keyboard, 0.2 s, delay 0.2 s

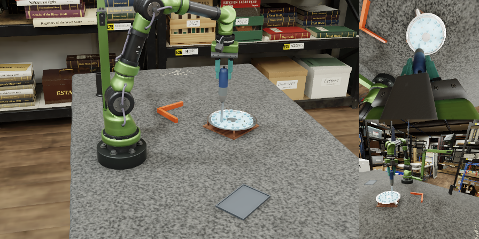R 167 544 1540, 2 100 4, 99 -1 -13, 34. Camera 1534, 0 43 90, 100 -1 0

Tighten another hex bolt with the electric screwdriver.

> f2 x34
